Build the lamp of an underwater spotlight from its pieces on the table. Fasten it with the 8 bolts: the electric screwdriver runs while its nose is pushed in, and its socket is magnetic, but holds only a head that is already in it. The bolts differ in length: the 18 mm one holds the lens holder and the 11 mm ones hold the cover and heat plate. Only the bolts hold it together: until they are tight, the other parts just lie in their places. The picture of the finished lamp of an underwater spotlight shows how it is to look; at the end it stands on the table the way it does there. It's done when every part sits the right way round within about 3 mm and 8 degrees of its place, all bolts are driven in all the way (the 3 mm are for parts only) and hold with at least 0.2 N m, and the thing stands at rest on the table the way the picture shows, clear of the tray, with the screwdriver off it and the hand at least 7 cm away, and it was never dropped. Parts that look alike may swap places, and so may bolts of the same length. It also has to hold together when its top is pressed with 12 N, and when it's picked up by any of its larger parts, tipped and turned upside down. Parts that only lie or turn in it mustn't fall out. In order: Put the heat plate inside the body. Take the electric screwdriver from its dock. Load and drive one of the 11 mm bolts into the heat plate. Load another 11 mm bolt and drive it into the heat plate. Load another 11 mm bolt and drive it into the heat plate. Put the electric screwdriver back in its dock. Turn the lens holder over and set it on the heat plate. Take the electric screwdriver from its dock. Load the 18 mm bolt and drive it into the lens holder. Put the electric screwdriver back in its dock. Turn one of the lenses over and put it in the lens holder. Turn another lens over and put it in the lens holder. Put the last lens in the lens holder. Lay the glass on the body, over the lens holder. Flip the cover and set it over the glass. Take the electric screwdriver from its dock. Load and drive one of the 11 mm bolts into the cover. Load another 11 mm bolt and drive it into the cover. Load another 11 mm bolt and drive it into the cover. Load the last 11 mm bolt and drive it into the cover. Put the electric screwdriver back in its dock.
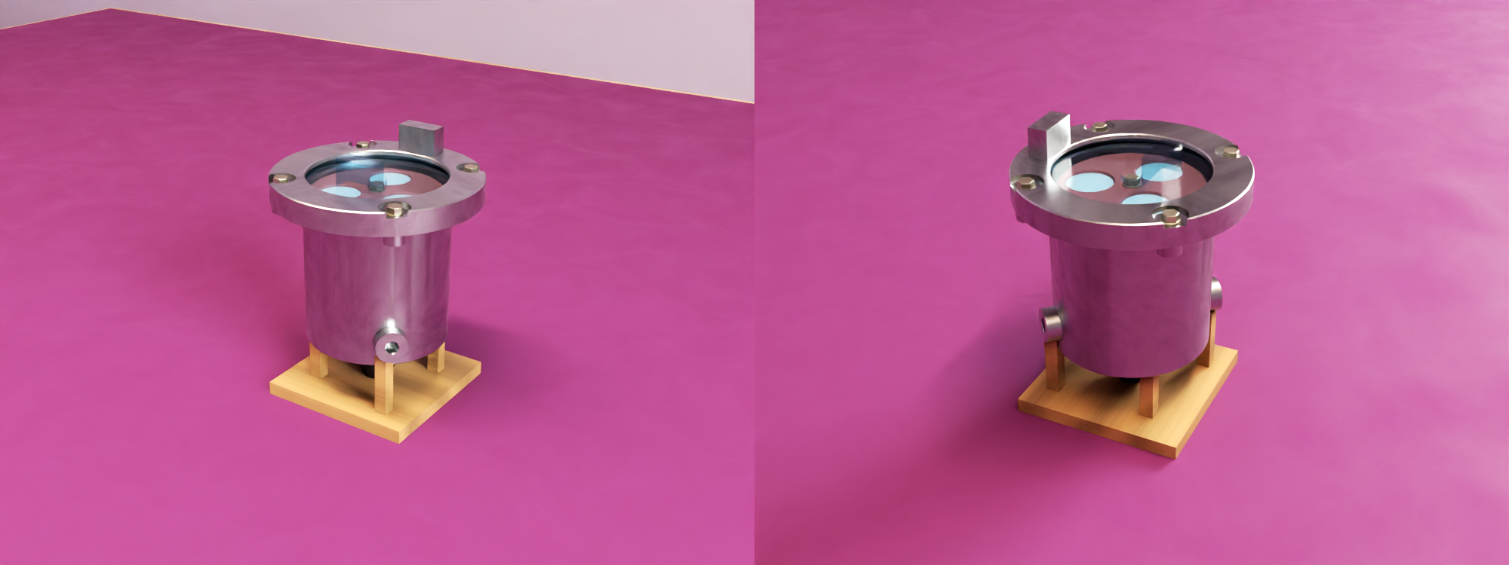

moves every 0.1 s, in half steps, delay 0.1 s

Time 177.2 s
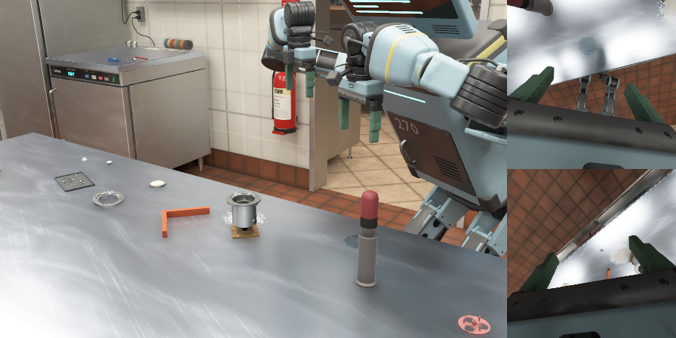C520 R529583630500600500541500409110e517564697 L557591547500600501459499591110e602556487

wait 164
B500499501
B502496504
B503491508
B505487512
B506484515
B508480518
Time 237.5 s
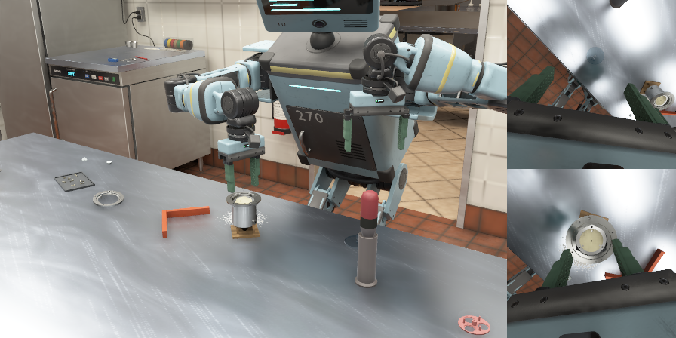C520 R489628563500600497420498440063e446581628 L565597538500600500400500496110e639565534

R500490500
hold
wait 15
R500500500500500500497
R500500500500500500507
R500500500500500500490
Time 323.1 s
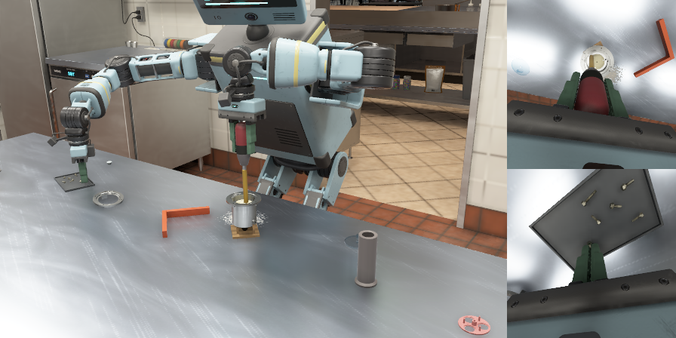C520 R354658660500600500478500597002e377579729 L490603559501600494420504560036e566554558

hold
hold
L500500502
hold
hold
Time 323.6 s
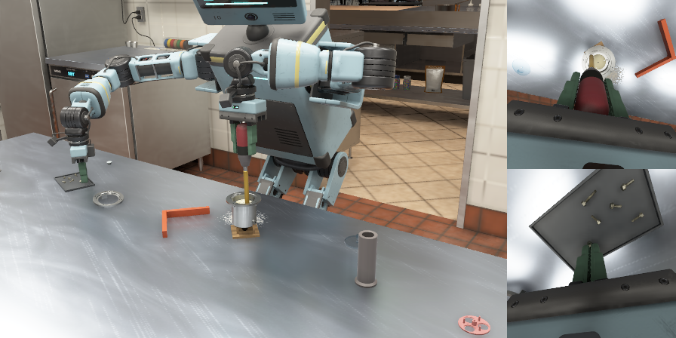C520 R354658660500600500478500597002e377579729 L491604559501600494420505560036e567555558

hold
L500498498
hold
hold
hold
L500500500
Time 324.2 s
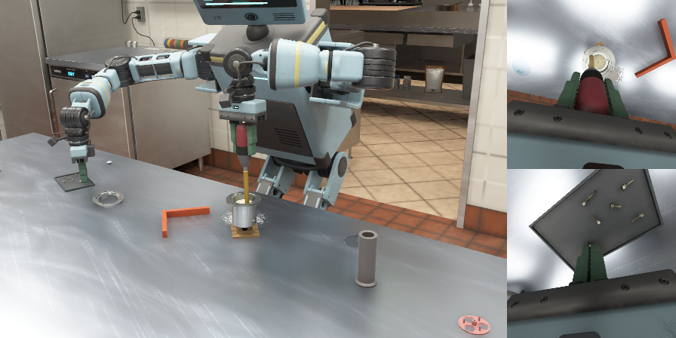C520 R354658660500600500478500597002e377579729 L491604559501600494420505560036e567555558

L500502500
L502504500
hold
hold
hold
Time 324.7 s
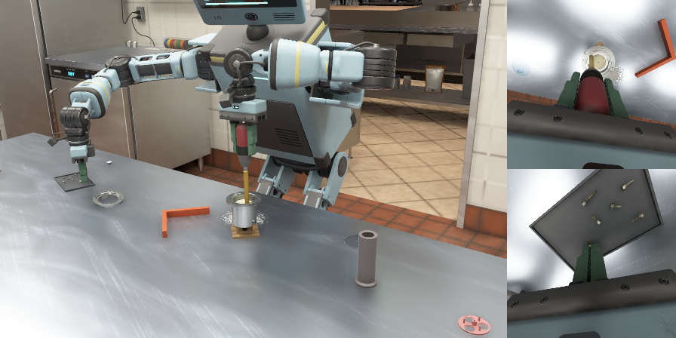C520 R354658660500600500478500597002e377579729 L491604559501600494420505560036e567555558

hold
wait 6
L500502500
L498502502
L498502502
hold
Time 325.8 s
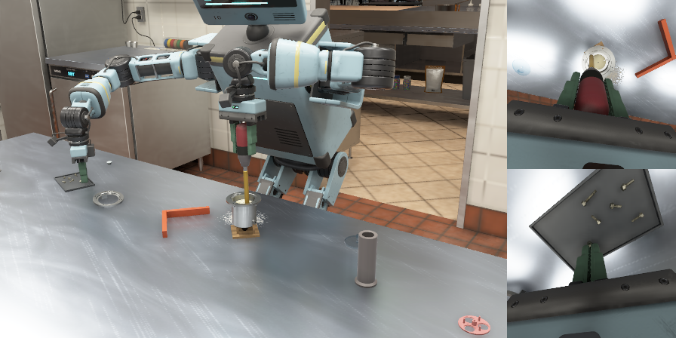C520 R354658660500600500478500597002e377579729 L491604559502600494420505560036e567555558

L500498500
L500496500
hold
hold
L500498502
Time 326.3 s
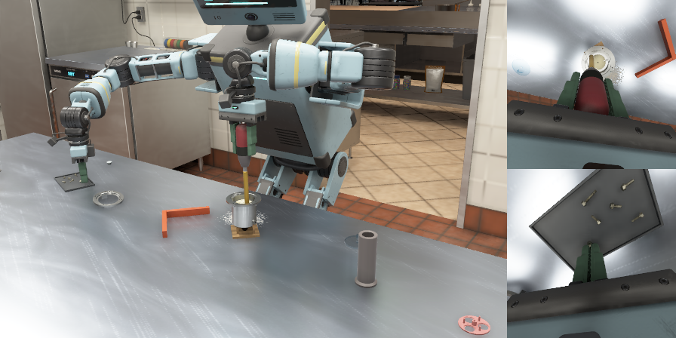C520 R354658660500600500478500597002e377579729 L491604559502600494420505560036e566555557

L501498504
hold
hold
hold
hold
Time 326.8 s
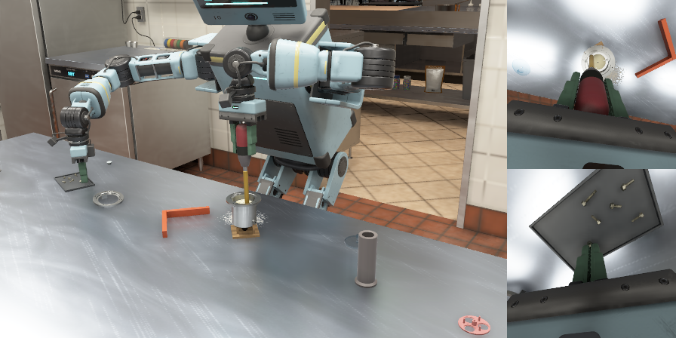C520 R354658660500600500478500597002e377579729 L491604559502600493420505560036e566555558

hold
L500500502
hold
L498502500
hold
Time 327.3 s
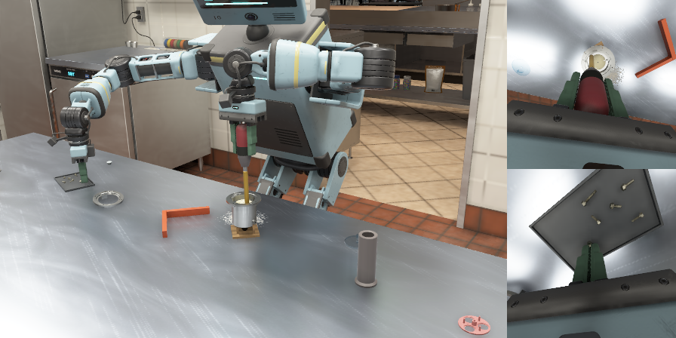C520 R354658660500600500478500597002e377579729 L491604559501600493420505560036e567555558

hold
L500498502
hold
hold
hold
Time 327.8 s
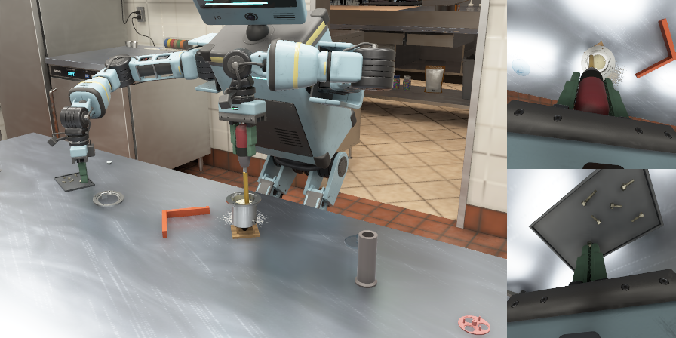C520 R354658660500600500478500597002e377579729 L491605559502600493420505560036e566555557

hold
hold
L500502500
L500506500
L500510500
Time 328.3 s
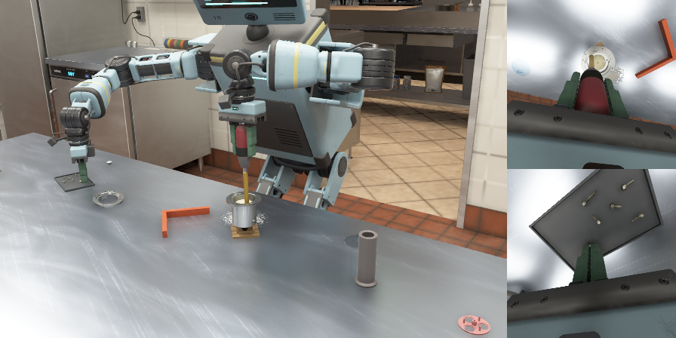C520 R354658660500600500478500597002e377579729 L490605559502600493420505560036e566555557

L502512498
hold
L500510498
hold
hold
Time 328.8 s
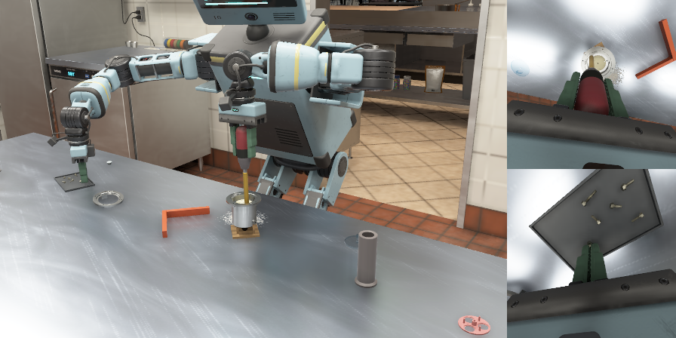C520 R354658660500600500478500597002e377579729 L490606559502600494420505560036e566555557

hold
L502510500
hold
hold
L500508500
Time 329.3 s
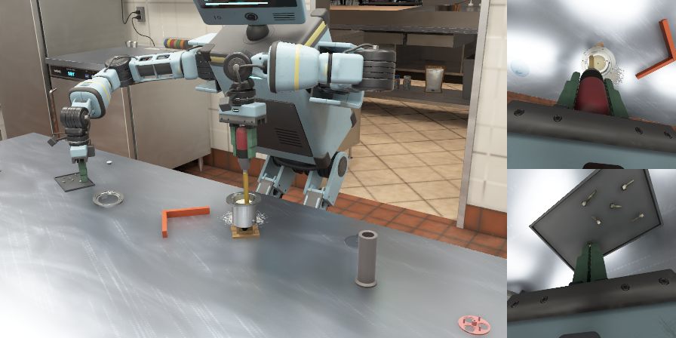C520 R354658660500600500478500597002e377579729 L491606559501600494420505560036e567556557

Le498496500
L500510500
hold
hold
hold
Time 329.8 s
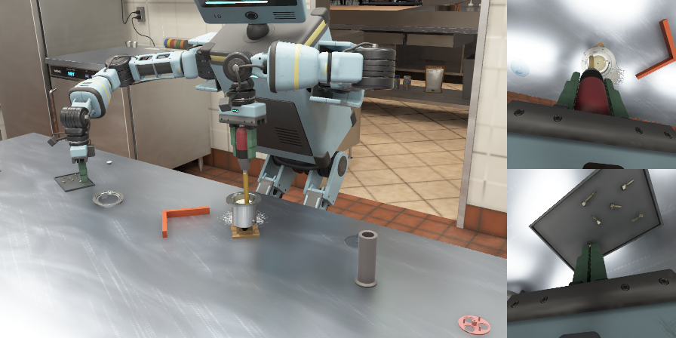C520 R354658660500600500478500597002e377579729 L491606559502600494420505560036e566555557

hold
L500510500
hold
hold
hold
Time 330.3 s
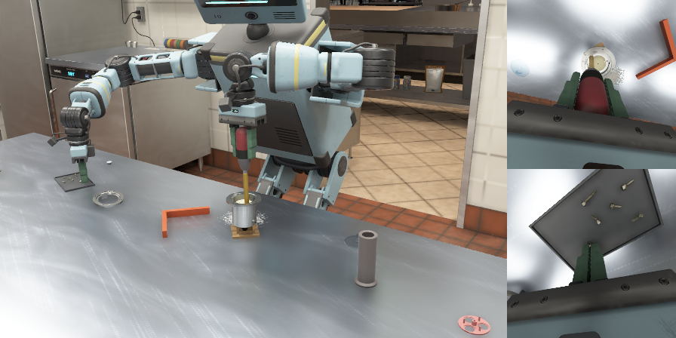C520 R354658660500600500478500597002e377579729 L491606559502600493420505560036e566555557

hold
L500510500
hold
hold
hold
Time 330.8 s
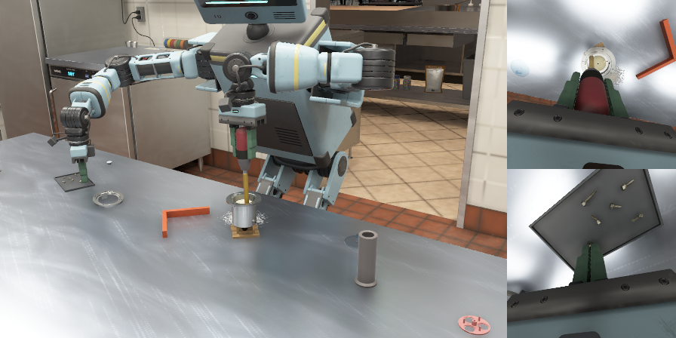C520 R354658660500600500478500597002e377579729 L490607559502600493420505560036e566555557

hold
hold
L500510498
hold
hold
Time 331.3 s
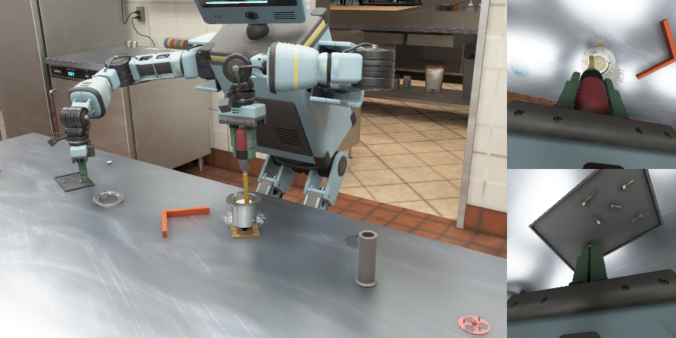C520 R354658660500600500478500597002e377579729 L490607559502600494420505560036e566555557

hold
hold
hold
hold
hold
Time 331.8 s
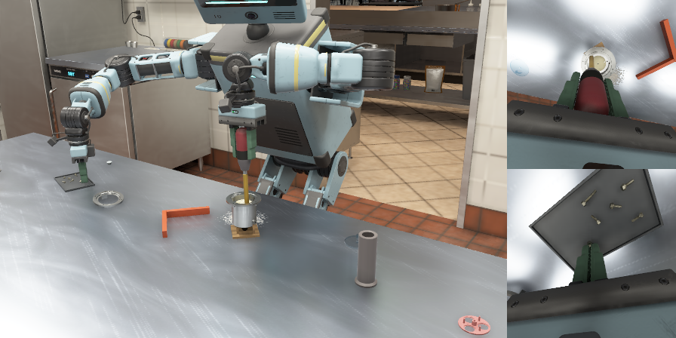C520 R354658660500600500478500597002e377579729 L490607559502600494420505559036e566555557

hold
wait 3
L500508500
L500504500
L502500500
L502496502
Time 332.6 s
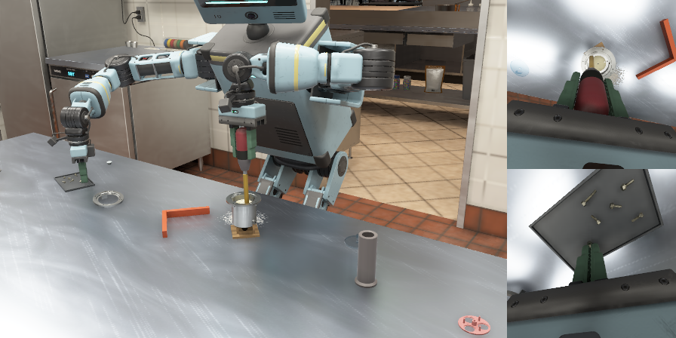C520 R354658660500600500478500597002e377579729 L490607559502600494420505560036e566555557

L500494502
L500494502
L500492500
hold
hold
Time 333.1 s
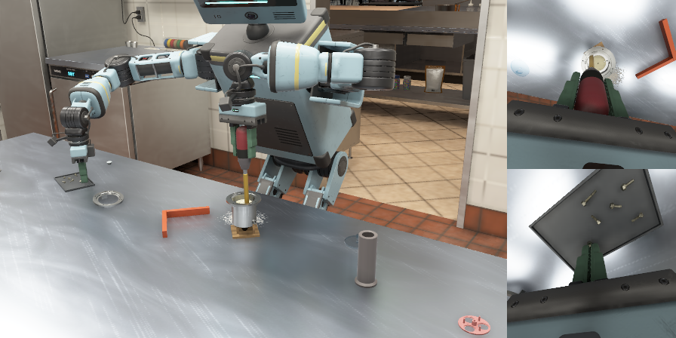C520 R354658660500600500478500597002e377579729 L491606559501600494420505560036e567555557

hold
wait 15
R500500500 L498496502
R500494500 L496488503
R502482498500498500500 L492476503
R505468495498496498500 L491458506
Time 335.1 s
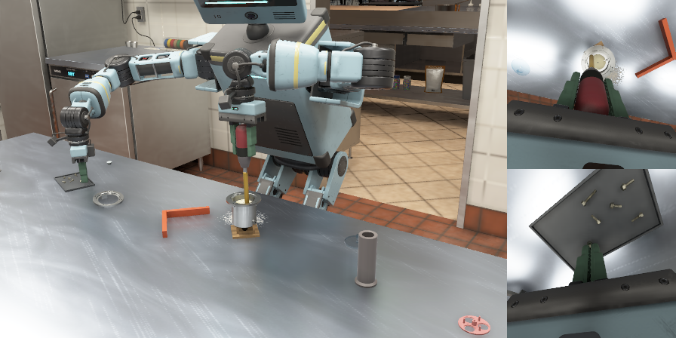C520 R354658660500600500478500597002e377579729 L490604559502600494420505560036e566554558

R515458492497488494500 L487442510
R530458483492474487500 L482428515502500502500
R544464471487460480500 L478420518e475458510
R559470462480446475500 L477420522
R568472455474438474500 L474426526
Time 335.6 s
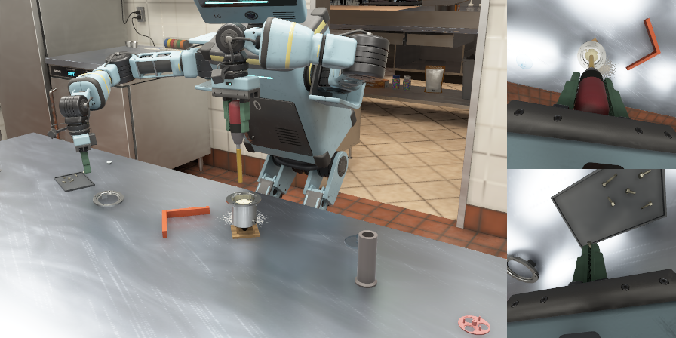C520 R360648656510599495460509591002e377576731 L486588562501600495420504560036e561547559

R570476457468438475500 L467444534502500500500
R569470453464438475500 L458456541
R568472455460440478500 L449476547502500502500e450476516
R567472453456442479500 L443490551
R569474453452444481500 L437496552
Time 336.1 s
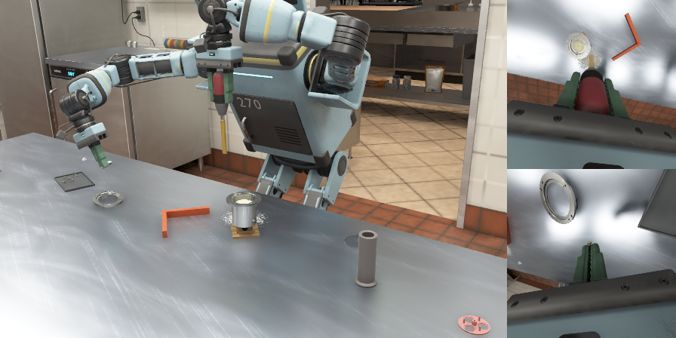C520 R379640643539590480423544547002e377578728 L476574572501600497420503560036e549538563

R569472453447446484500 L431496553
R570474455443448487500e500518486 L431498553502500502500e433488527
R569472453441452487500 L434498555
R570470455440456489500 L434496557
R570470455438460490500 L432498557502500502500
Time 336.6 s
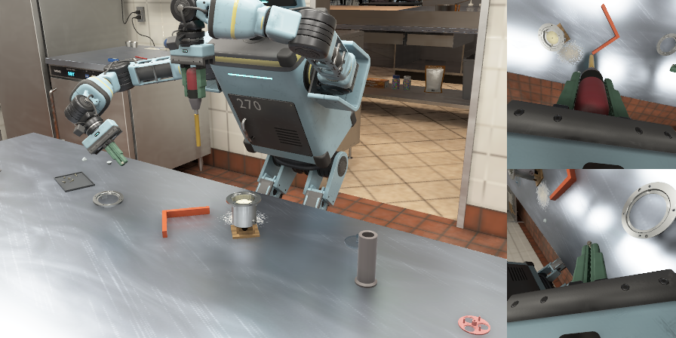C520 R398633630565568466424562478002e377584724 L458574587500600498420502560036e531535569

R568470457434464490500 L434498557e436494541
R566468457430466493500 L436498555
R566468457428470493500 L437496552500500502500
R564470459430476495500 L443500549
R561472462437484496500e514542475 L456508539
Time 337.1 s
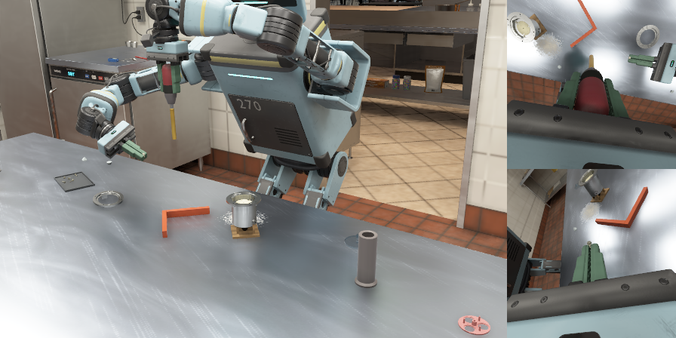C520 R417624618583537458446533423002e379595718 L440573602500600499420500560036e512534581

R555474465449490496500 L468516527
R546484472467494497500 L484520515502500502500
R539490480482496499500 L495520509
R526494488 L500514502
R515498496 L500508502
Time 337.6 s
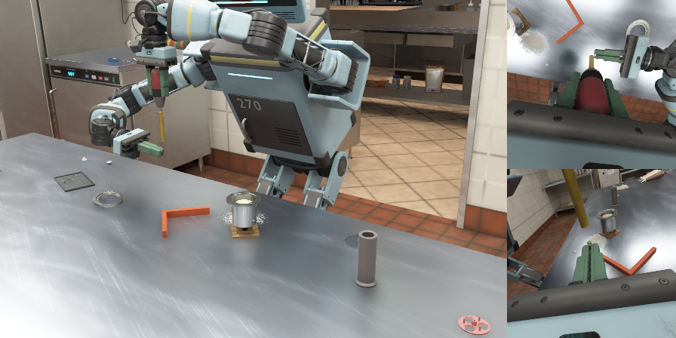C520 R431619610588517455454500411002e382604711 L432578609499600500420499560036e505537586

L500502500
L500500500
hold
hold
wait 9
L500500500e502492502
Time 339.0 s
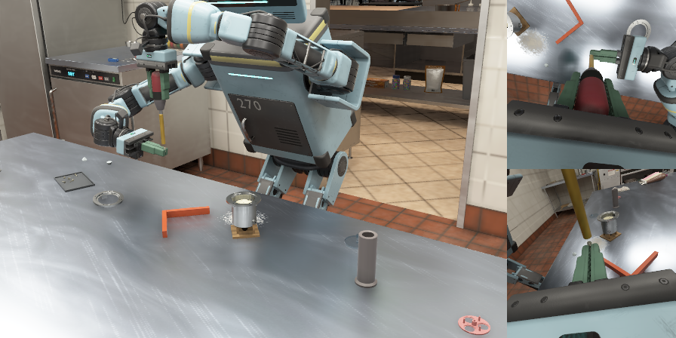C520 R433618609588517455455500411002e382605711 L432579609499600500420499560036e505538585

L502504502
L502506502
L502510500
L502508498
L502508500
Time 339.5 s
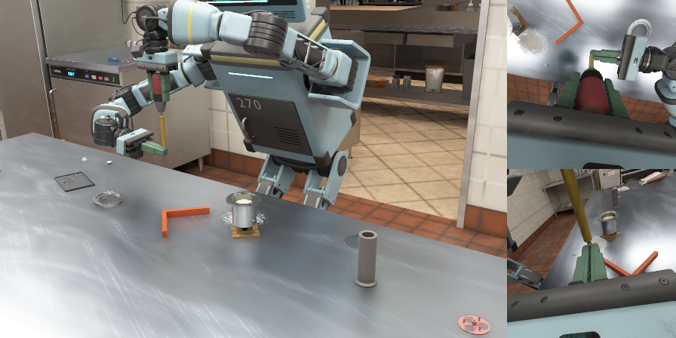C520 R433618609588517455455500411002e382604711 L433581609499600500420499560036e505537585

L502506500
L500506500
L500506500
L500508500
L500508500
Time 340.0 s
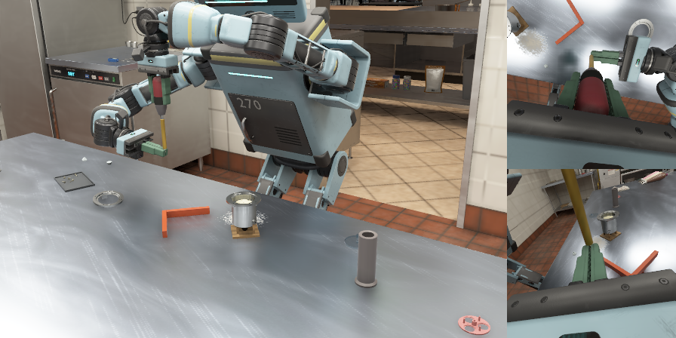C520 R433619609588517455455500411002e382604711 L433583609499600500420499560036e506538584

L500508500
hold
hold
L500502500
L500500500
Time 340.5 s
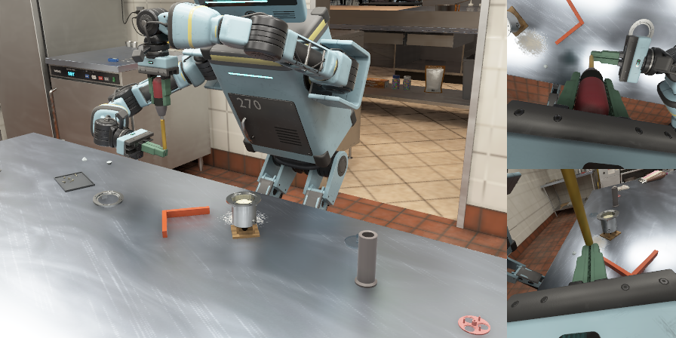C520 R433619609588518455454500411002e382604711 L433583609499600500420499560036e506539584

L500496500
L498494500
R500498500
hold
L500498500
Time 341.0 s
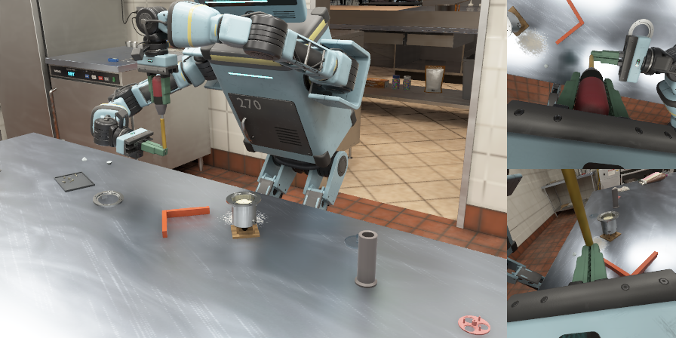C520 R433618609588517455455500411002e382604711 L433582609499600500420499560036e505538584

hold
hold
R500502500500500500514
R500502500500500500512
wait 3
L500492500
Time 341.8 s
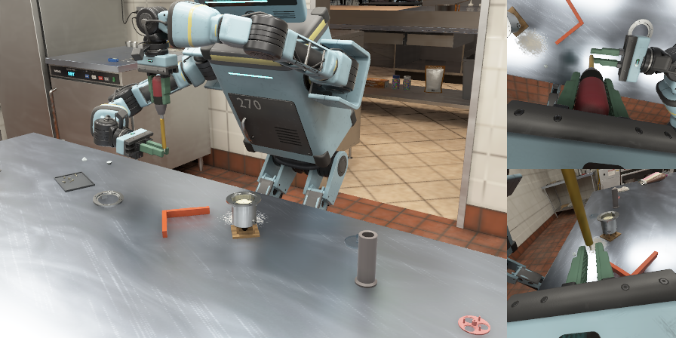C520 R433618609588517455455500411014e382604711 L433582609499600500420499560036e505538584

L500484500
L500474502
L500472502
L500476502
L500484500
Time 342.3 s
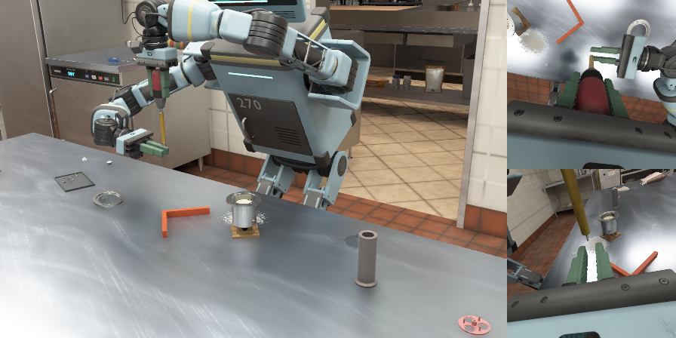C520 R433618609588517455455500411014e382604711 L433577609499600500420499560036e505537585

hold
hold
hold
hold
hold
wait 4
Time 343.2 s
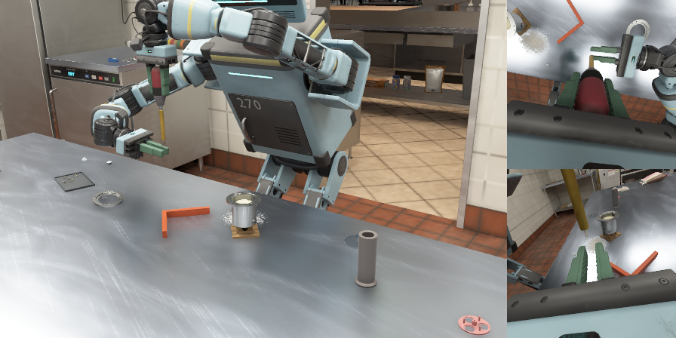C520 R433618609588517455455500411014e382604711 L433576609499600500420499560036e505536586

hold
hold
hold
hold
hold
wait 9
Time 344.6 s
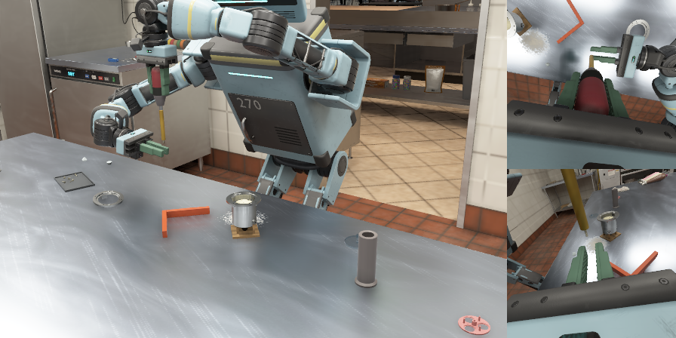C520 R433618609588517455455500411014e382604711 L433576609499600500420499560036e505536586

hold
hold
hold
hold
hold
R498500500 L502498500
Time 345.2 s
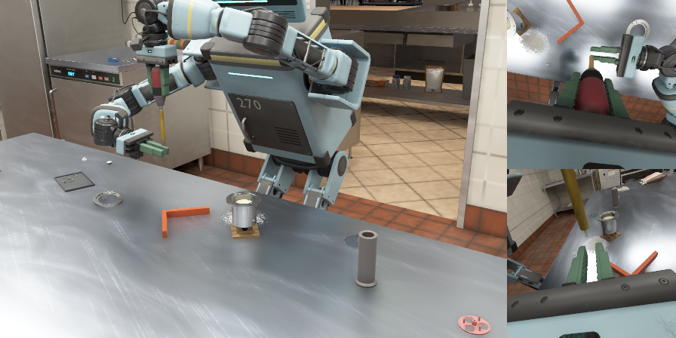C520 R433618609588517455455500411014e382604711 L433576609499600500420499560036e505536586

R491498506 L507500495
R485496508500500502506 L515502490
R486496504501498504500 L525508480
R495498493501494506512 L538512470e539500465
R522504472503492508500 L548516456500500502500
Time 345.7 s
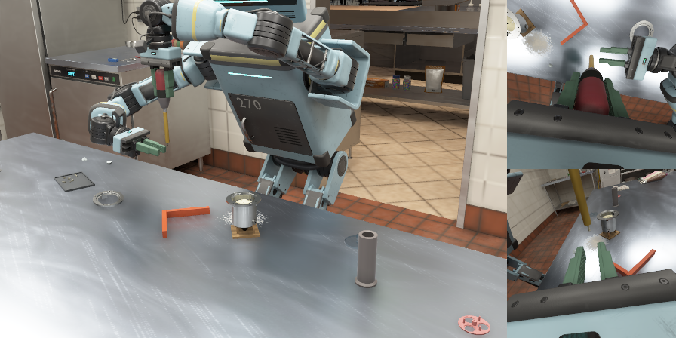C520 R430618610588519456456499410027e382603711 L437578606499600500420499560036e508536583

R547508452504490510514 L555518449
R566514443504488512500 L561520448
R572514440504488514515 L561520450500500502500e568512459
R575514438504488514500e520488408 L561518450
R575512436504488514515 L559516448
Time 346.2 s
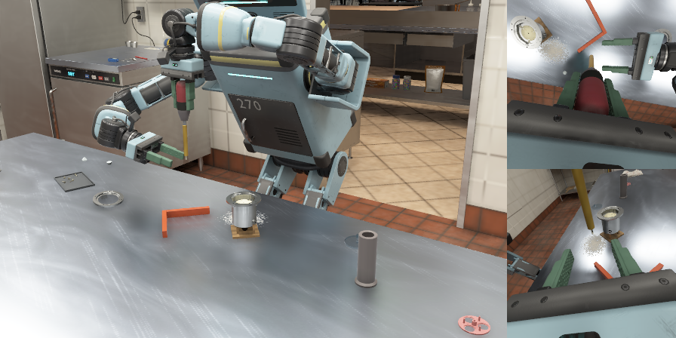C520 R445621596590529467466499406061e385604693 L452584592497600500420497560036e525539570

R573508434502488514500 L558516446500500502500
R573516436504488514514 L559524448
R572514432504488514500 L559520450
R572514432504486514514 L561518450500500502500e570516481
R571514434504486514500 L561518448
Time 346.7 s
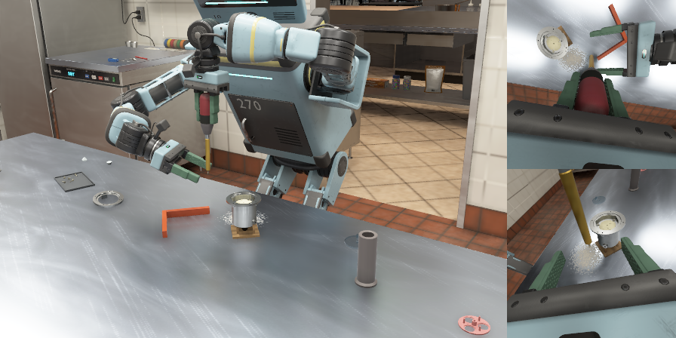C520 R465624578589541479478499402095e397600667 L469590578496600501420496560036e544545561

R567512439504488512508 L557520449
R561516450502492510500 L551522453500500500500
R553520463501494508500 L544520461
R539522478 L534518472
R527520490500500502500 L523516482
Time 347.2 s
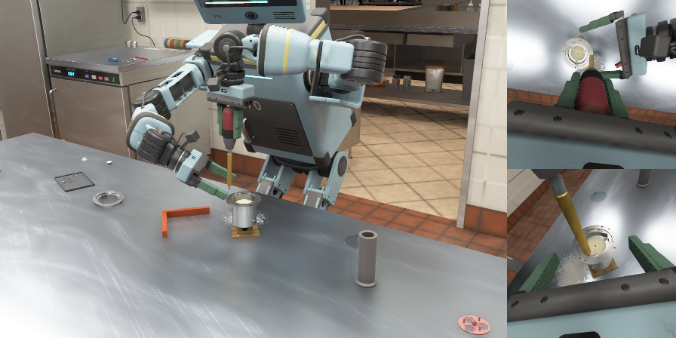C520 R482629564586549489488500401110e418595646 L483596565494600501420495560036e561551558

R516516498 L513512490
R512510500 L506508497
L502502502500500502500
hold
hold
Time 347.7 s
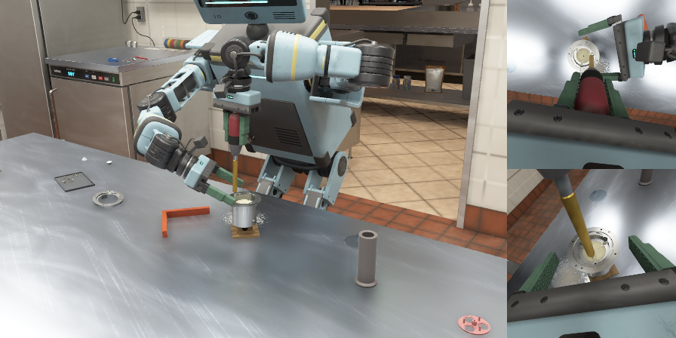C520 R486632563586550489487500401110e423597644 L485598563494600501420494560036e565553558

hold
hold
hold
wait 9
R502502500
R508510499
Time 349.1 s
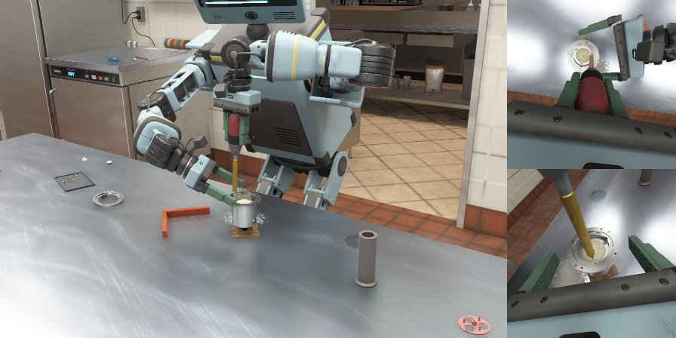C520 R485632563586550489487500401110e422597644 L485598564493600501420494560036e565553558

R514518498500498500496
R518522497
R520518499500500500494
R514512500 L500498500
R508506501
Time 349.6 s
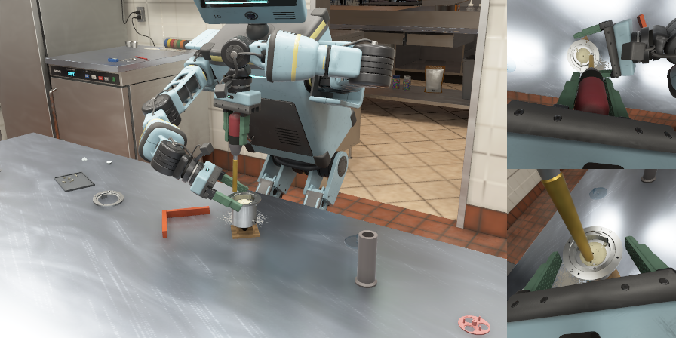C520 R490637563586550490488500401100e426599643 L485598563493600501420494560036e565553558

R504502499
hold
hold
R500500500500500500478
hold
